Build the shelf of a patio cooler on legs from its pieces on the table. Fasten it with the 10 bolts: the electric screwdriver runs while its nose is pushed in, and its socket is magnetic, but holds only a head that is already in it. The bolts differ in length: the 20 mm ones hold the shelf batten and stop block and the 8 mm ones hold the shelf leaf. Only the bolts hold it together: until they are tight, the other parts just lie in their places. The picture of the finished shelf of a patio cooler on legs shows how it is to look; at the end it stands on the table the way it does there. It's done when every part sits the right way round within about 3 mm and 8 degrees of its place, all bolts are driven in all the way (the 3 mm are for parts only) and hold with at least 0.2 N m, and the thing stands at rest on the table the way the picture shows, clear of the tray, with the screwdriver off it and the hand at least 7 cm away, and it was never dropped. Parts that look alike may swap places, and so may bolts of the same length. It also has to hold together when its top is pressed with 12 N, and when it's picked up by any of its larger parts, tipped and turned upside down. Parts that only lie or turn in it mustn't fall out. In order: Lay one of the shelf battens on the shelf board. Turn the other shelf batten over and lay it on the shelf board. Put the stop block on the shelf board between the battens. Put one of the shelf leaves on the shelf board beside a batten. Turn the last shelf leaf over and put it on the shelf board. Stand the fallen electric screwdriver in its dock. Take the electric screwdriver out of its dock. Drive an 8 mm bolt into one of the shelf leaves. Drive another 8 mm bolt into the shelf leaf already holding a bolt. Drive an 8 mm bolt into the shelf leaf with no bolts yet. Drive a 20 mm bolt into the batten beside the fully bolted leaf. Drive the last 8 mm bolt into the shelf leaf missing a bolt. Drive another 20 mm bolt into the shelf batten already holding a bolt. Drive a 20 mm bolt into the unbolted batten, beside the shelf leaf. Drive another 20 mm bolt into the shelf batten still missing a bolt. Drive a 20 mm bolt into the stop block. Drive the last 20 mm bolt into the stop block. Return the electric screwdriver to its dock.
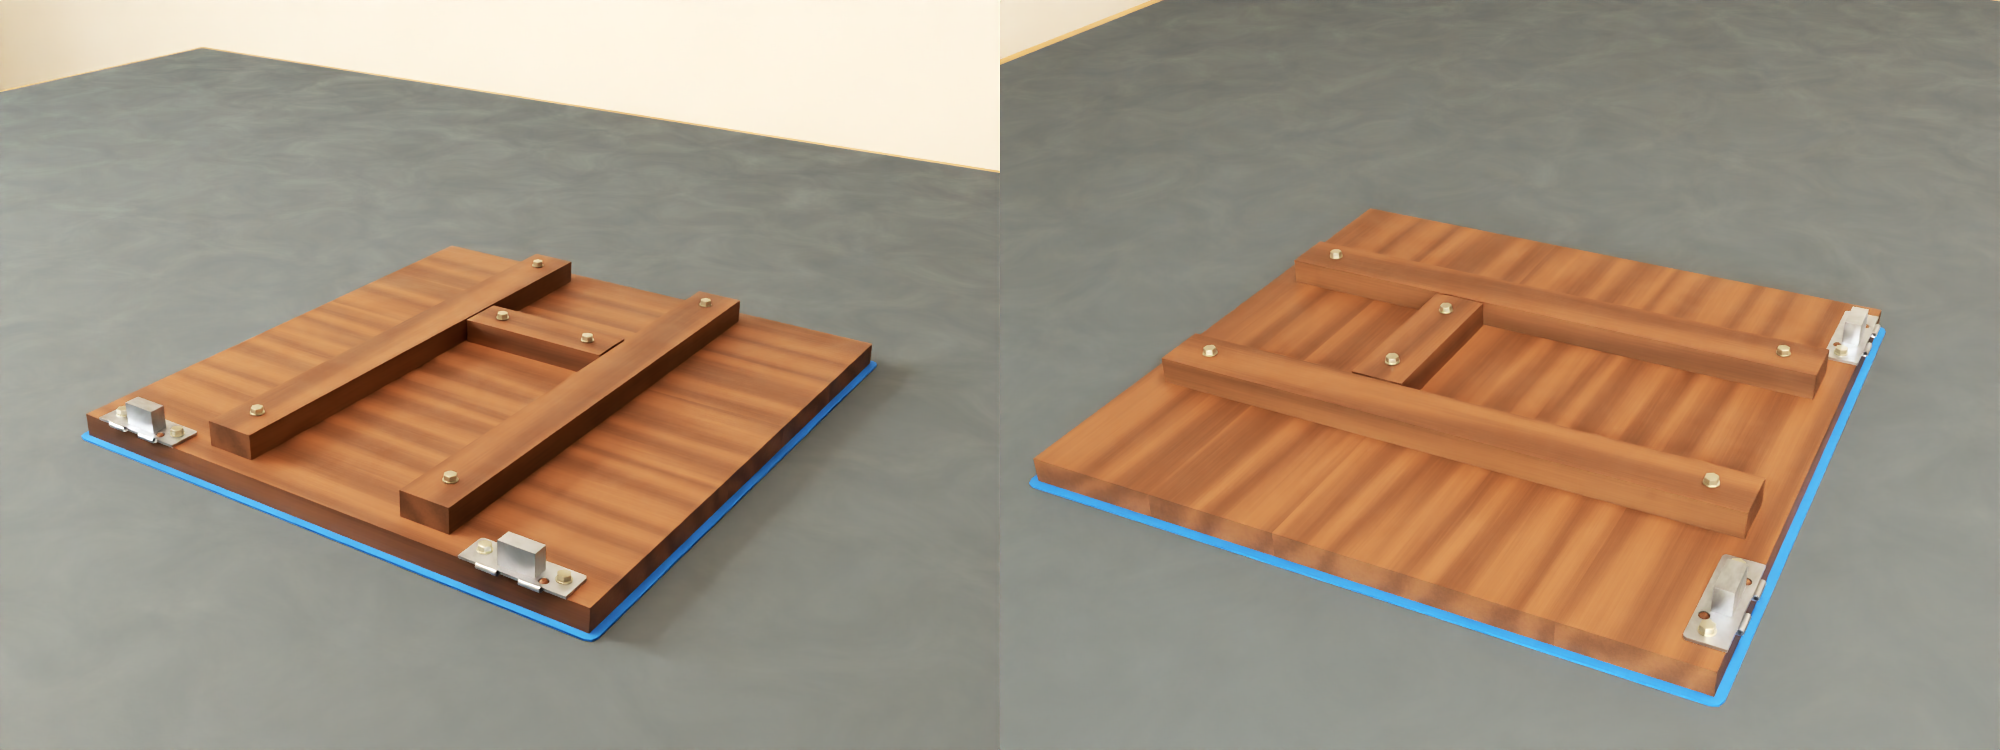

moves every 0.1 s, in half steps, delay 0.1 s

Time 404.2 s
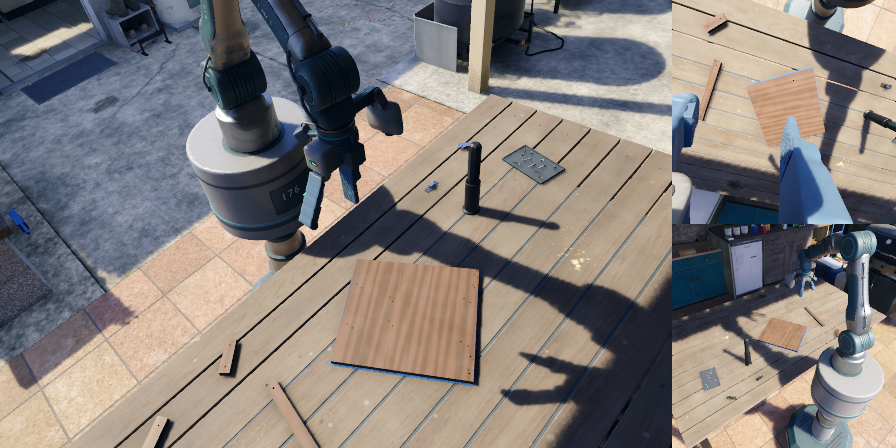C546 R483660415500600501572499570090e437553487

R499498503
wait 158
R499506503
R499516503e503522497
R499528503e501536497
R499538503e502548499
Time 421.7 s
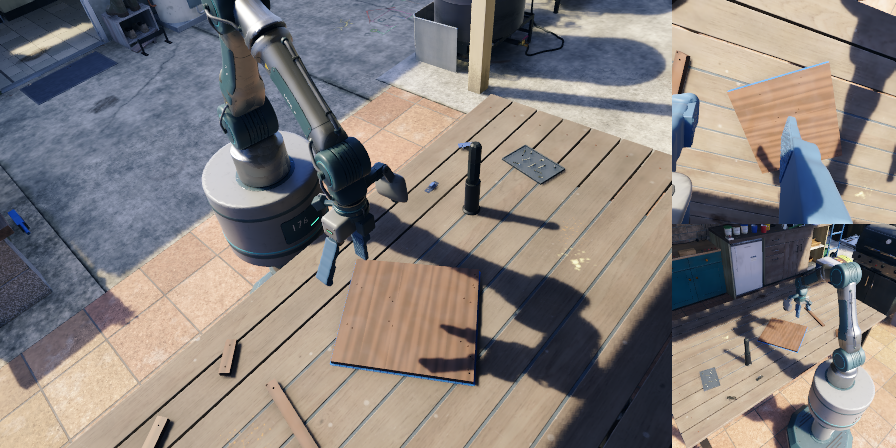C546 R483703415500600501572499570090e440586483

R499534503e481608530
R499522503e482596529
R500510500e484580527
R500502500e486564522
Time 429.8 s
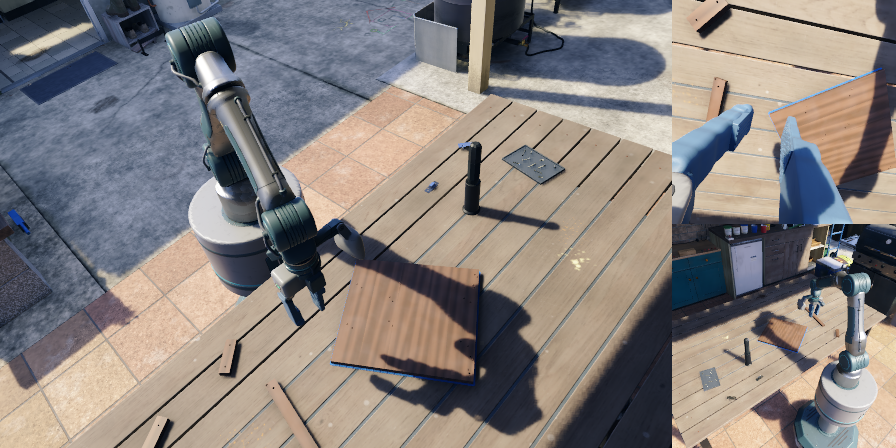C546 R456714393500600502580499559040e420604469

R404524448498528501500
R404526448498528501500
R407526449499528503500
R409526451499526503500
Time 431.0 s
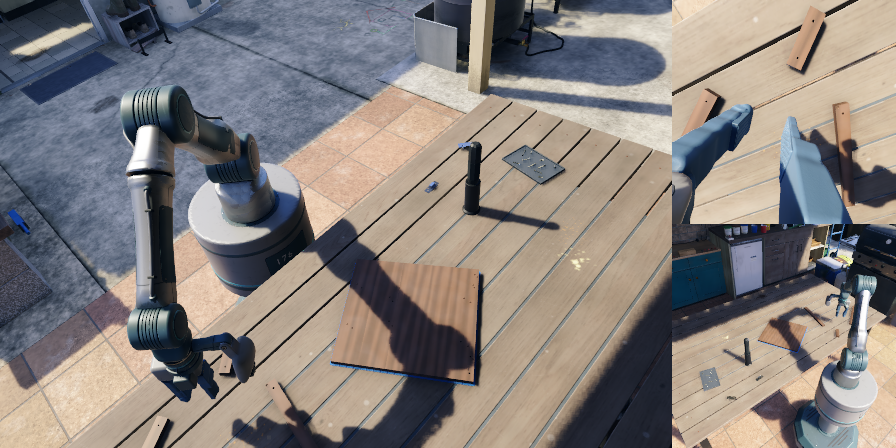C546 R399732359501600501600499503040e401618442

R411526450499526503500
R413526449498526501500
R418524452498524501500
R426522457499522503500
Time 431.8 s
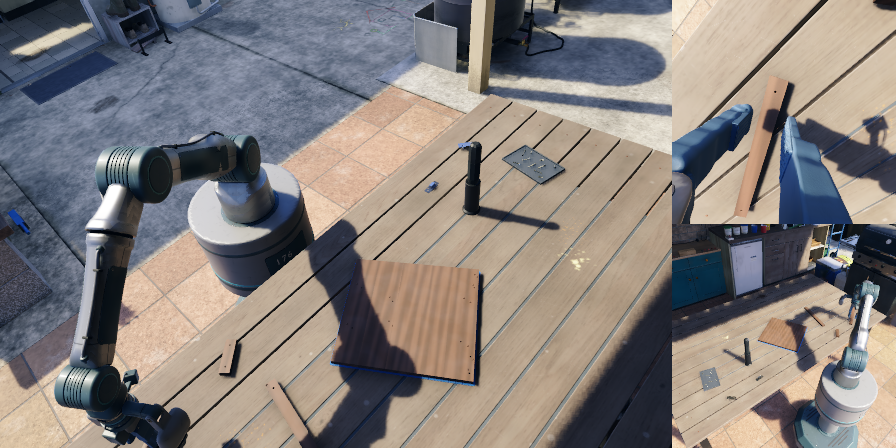C546 R369744342501600502597500475040e386636426

R500496500
hold
hold
hold
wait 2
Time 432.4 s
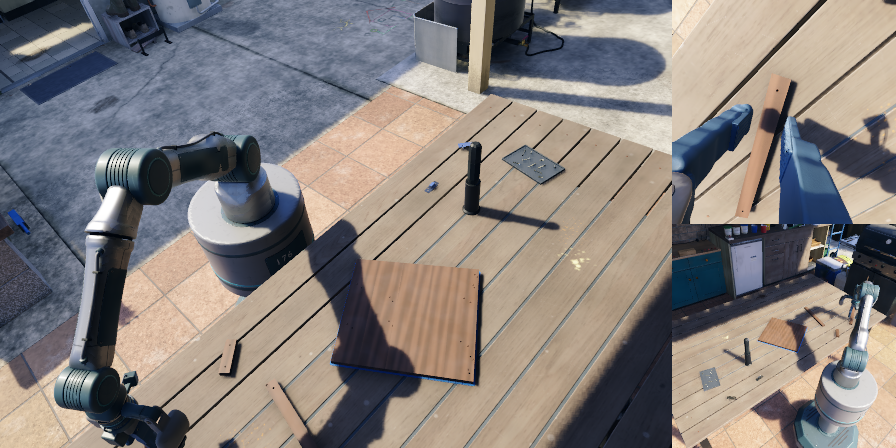C546 R369744342501600501597500475040e385637426

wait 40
R496500489
R492502469
R485506450
R479504439
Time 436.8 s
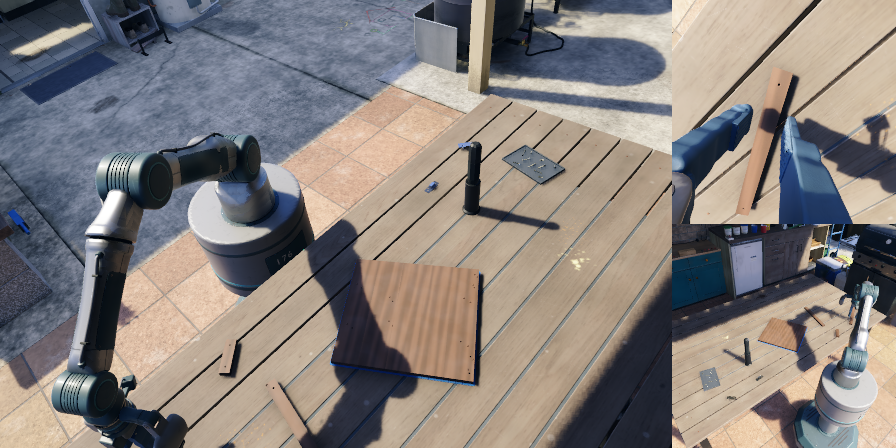C546 R368744339501600501597500475040e385640424

R479504438
R479506439
R486510454
R493516473498498501500
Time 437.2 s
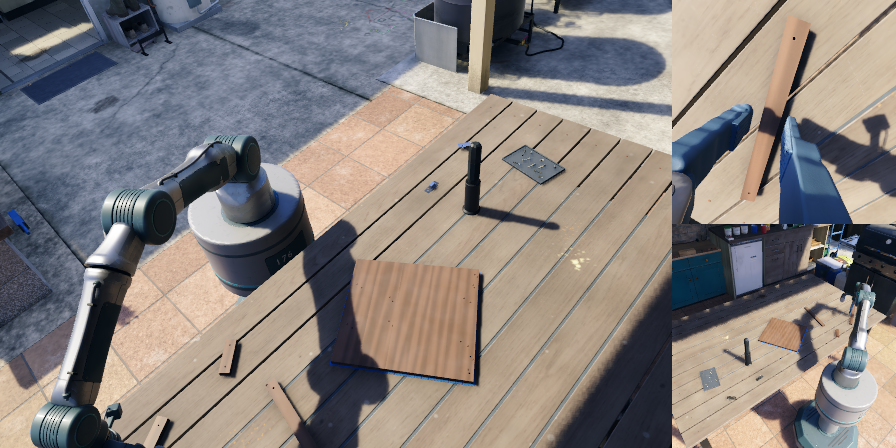C546 R364746325501600502597500475040e382656415

R499518490
R500520500
R499516504
hold
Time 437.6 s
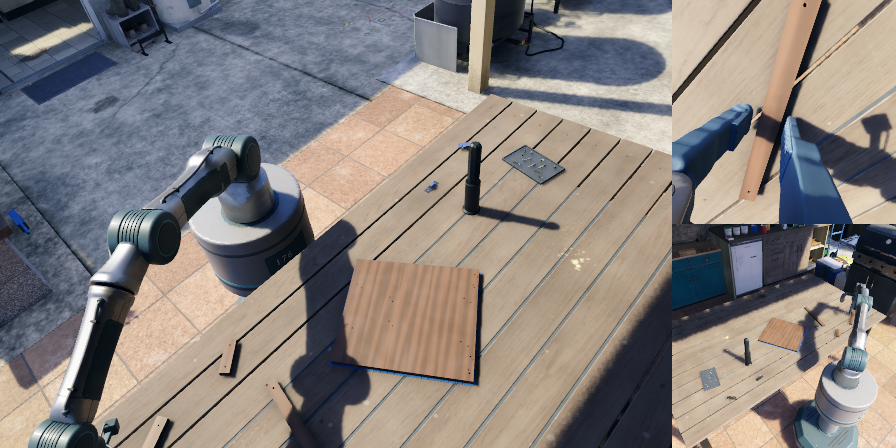C546 R363750321501600501597500476040e382664412

R501498502
hold
hold
hold
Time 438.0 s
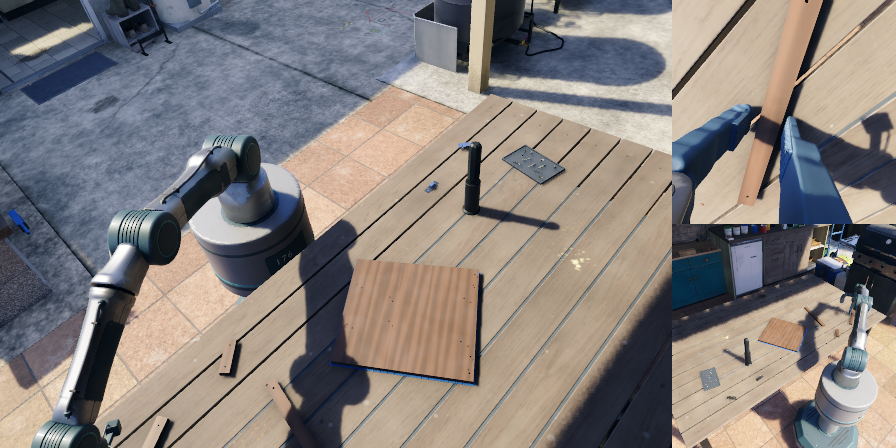C546 R363752321500600501597500476040e382664412

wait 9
R497498505
R495500504
R495500504
R497502505
R497502505
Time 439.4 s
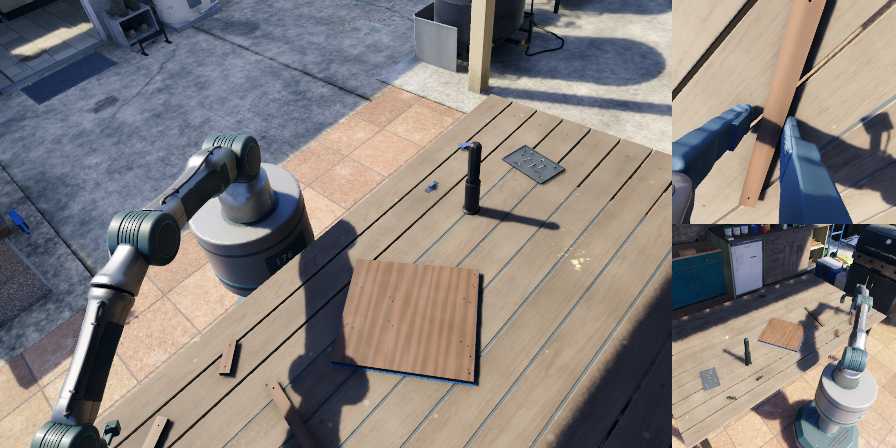C546 R362752322500600501597500476040e381664412

R501496504
R499496504
hold
hold
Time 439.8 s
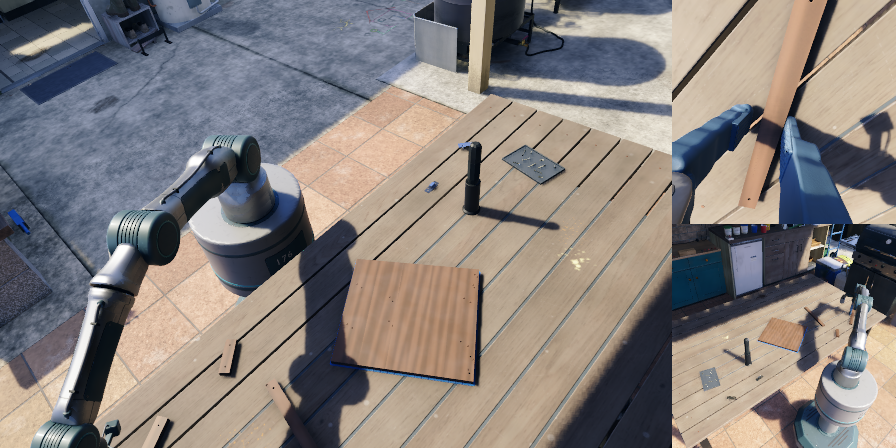C546 R362752322500600501597500476040e381664412

hold
hold
R501496504500500500460
hold
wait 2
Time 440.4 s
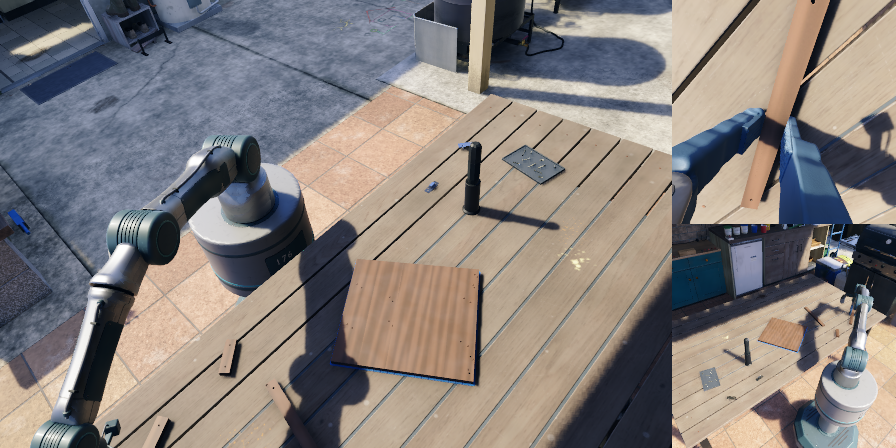C546 R362752322500600501597500476025e381664412

hold
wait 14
R499494504
R501478504
R504458505
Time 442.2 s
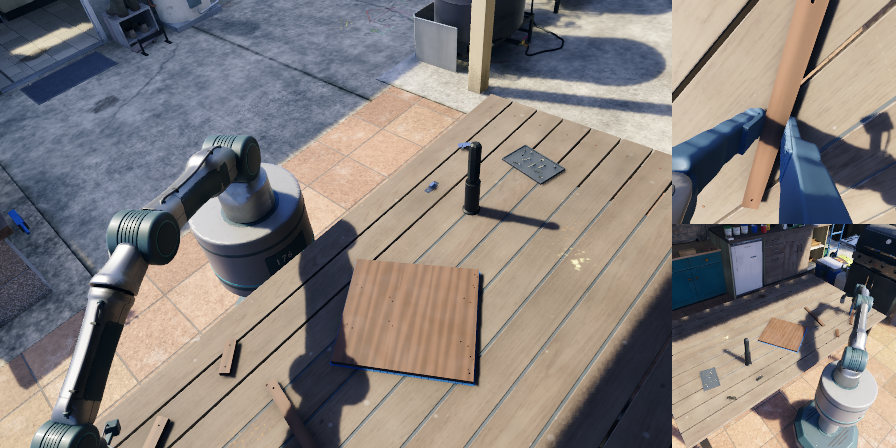C546 R362752322500600501597500476025e381664412

R515444514
R529444528500496500500
R550460548500486500500
R569482565500476500500
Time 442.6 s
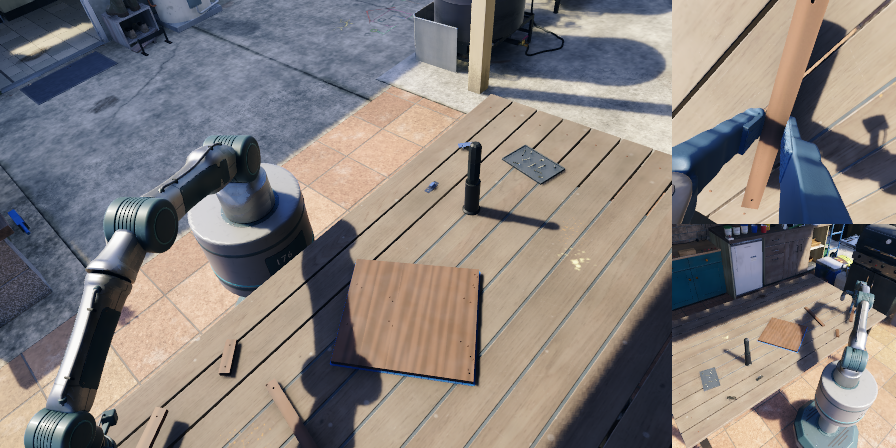C546 R365743324500600501597500477025e383655415

R580494574500472500500
R583494575502472499500
R582496574502472499500
R579496572502472499500
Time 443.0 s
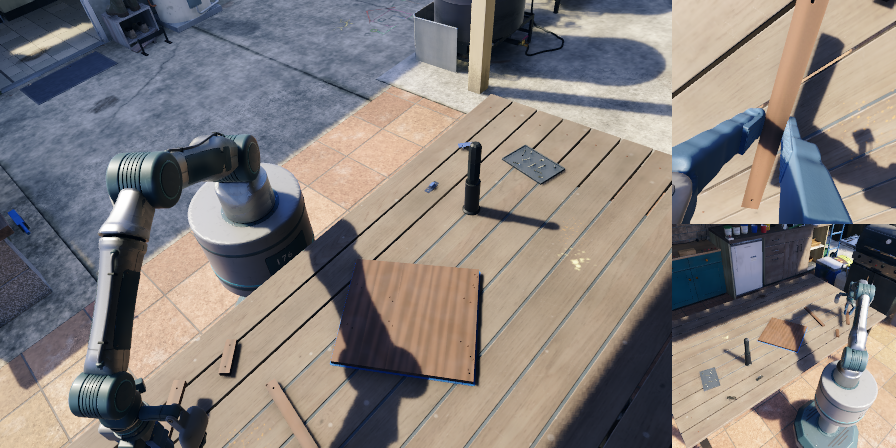C546 R381741338500600500600500496025e391637425

R579496572502472499500
R580496574502472499500
R582498574502472499500
R583496575502472499500
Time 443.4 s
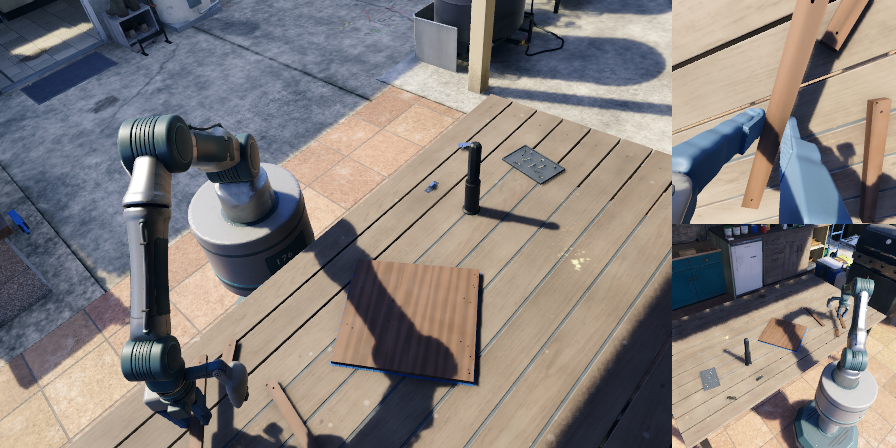C546 R398741353500600501599500516025e400625434

R581496576502472499500
R578496575499472498500
R578498573499472498500
R579496572502472499500
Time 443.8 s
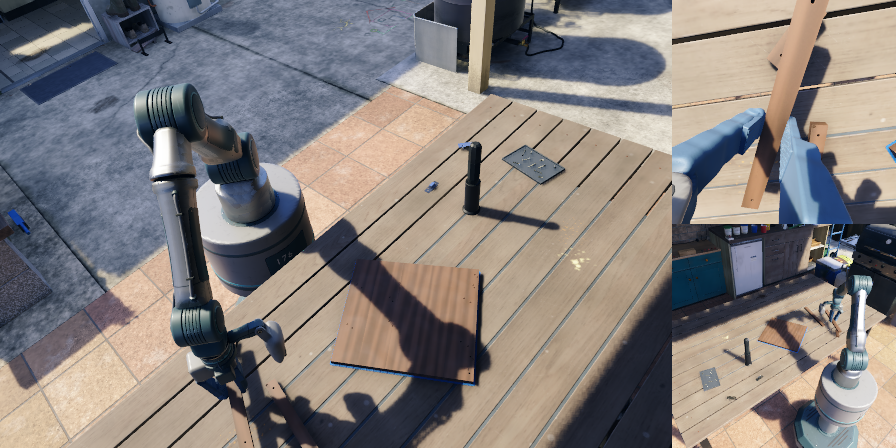C546 R414741369499600501593500536025e407617443

R580494574502470499500
R578494575502472499500
R576496575501472497500
R578498573501472497500
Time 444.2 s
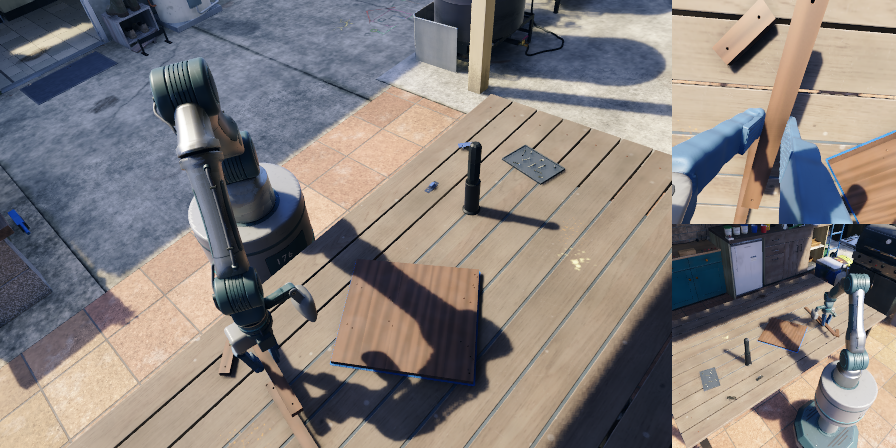C546 R431741384499600501584501555025e415612452

R578498573502472499500
R579498572502472499500
R579498572499472498500
R580498574499472498500
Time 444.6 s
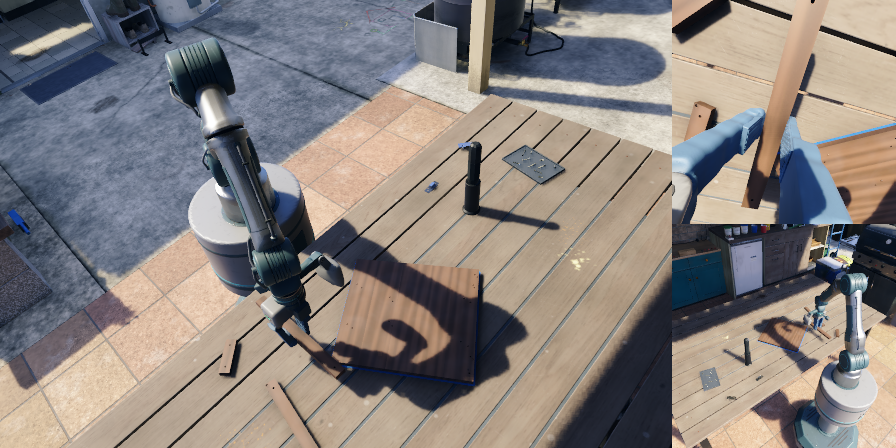C546 R447741399499600501571500571025e421608460

R580498574502472499500
R579498570502472499500
R581498570501472497500
R584498573501472497500
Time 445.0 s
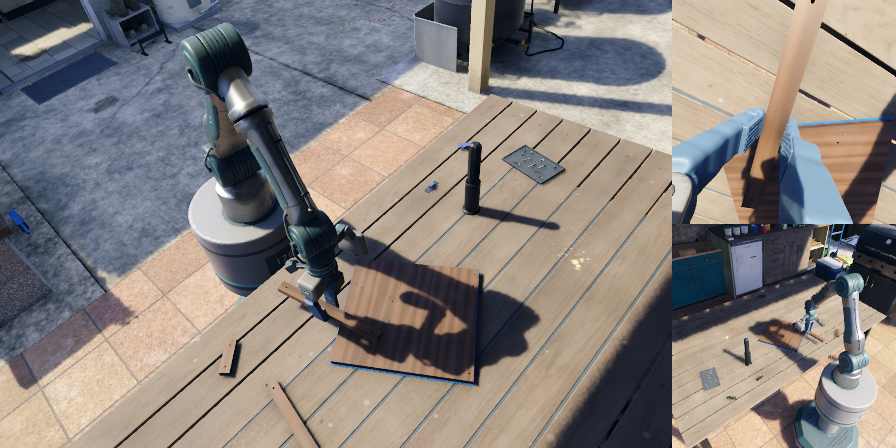C546 R463741414498600500555501584025e428606467

R585498575501472497500
R582500574502472499500
R573498566502474499500
R564498558501476497500
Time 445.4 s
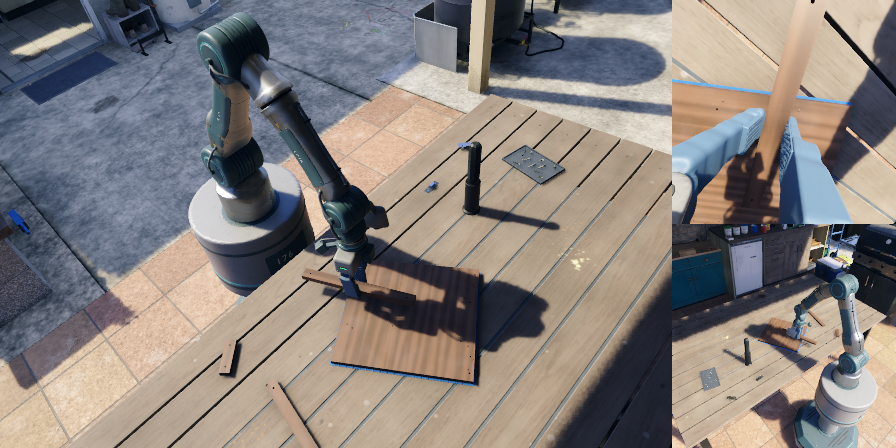C546 R480741429498600500536501593025e436606474

R549498545501482497500
R534498531501488497500
R518498515
hold
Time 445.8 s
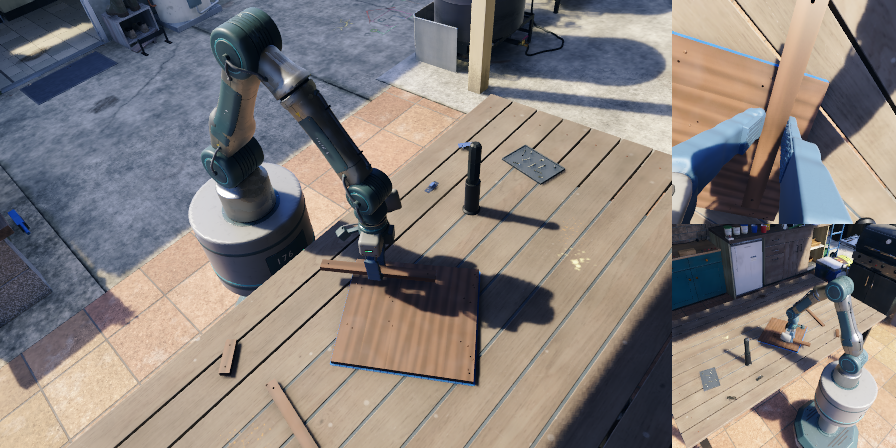C546 R491741439499600500523500597025e440607478

R500496500500500500500
hold
hold
R498498501
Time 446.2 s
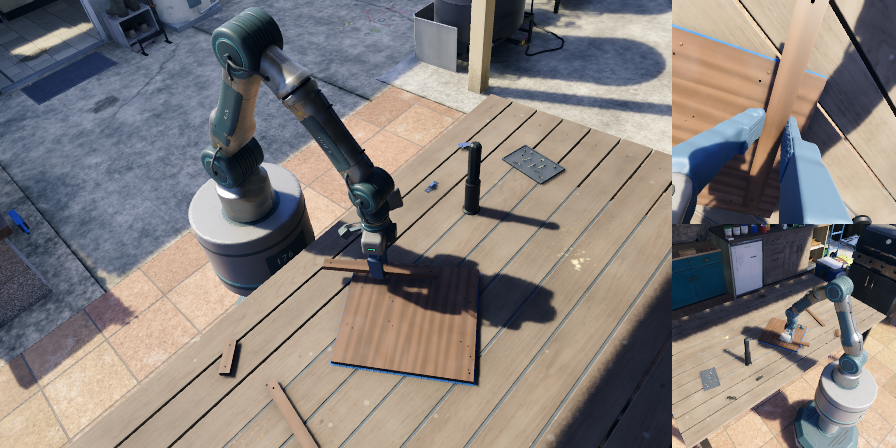C546 R492741439499600500522500598025e441607478

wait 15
R503498497
R516498486
R531500475
R542502467
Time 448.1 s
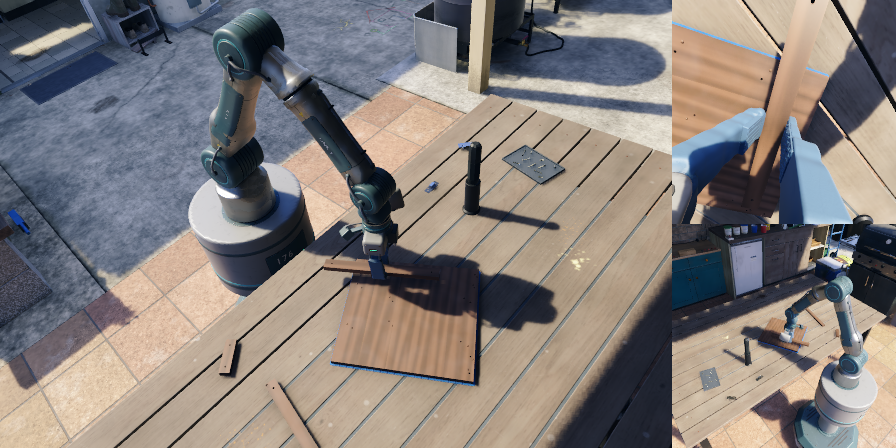C546 R494741438499600500522500598025e442608477

R545502466
R545500466
R544500468
R539502472
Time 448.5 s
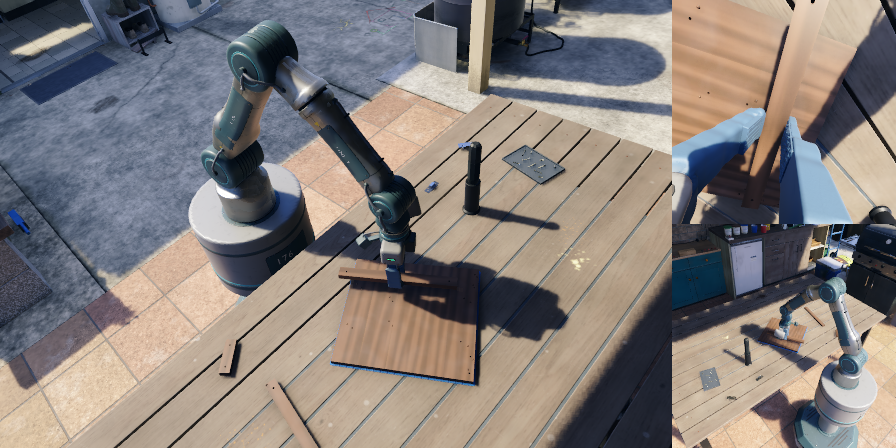C546 R503742431499600501522500598025e448613472

R529508480
R515514489
R505516496
R500516500
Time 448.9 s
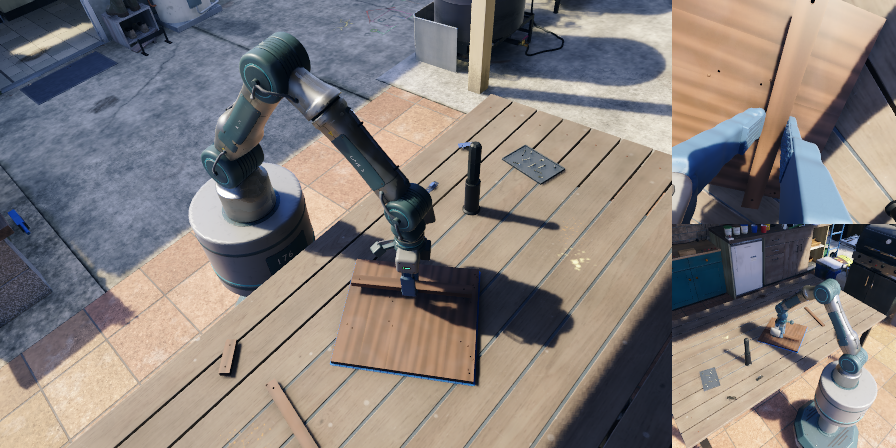C546 R510744426499600501522500598025e453617469

R498514501
hold
hold
hold
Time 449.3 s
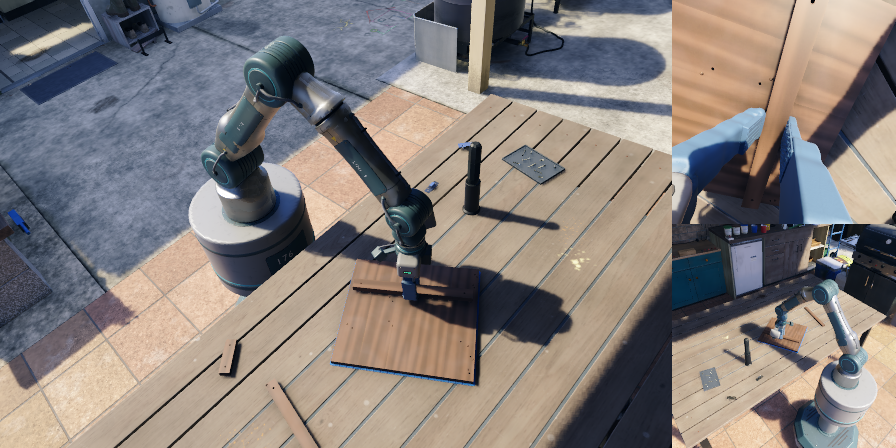C546 R510748426499600500522500598025e454618468

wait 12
R498498501
R496500501
R496502499
R496502501
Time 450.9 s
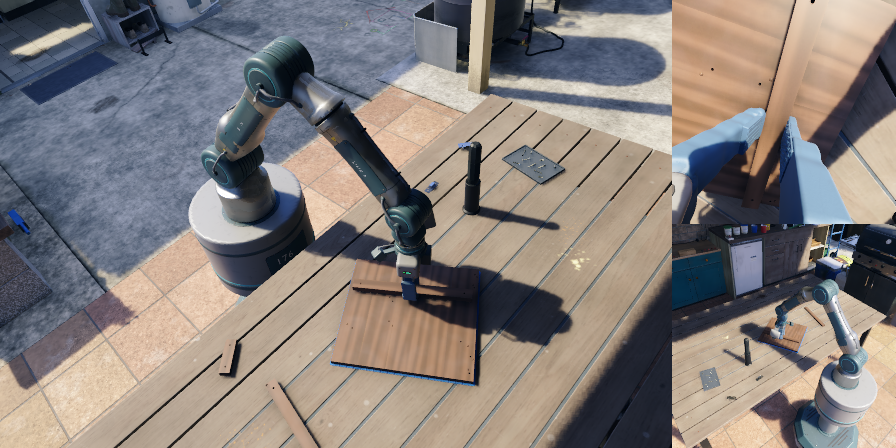C546 R510748426499600500522500598025e454618468

R498502501
hold
hold
hold
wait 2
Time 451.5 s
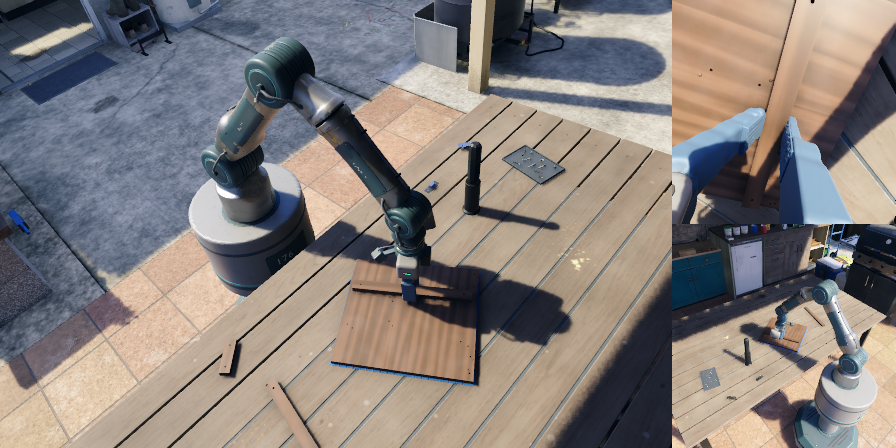C546 R510749426499600500522500597025e454619467

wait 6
R498500501
R496502501
hold
R496502501499500498515
hold
hold
R498500501
hold
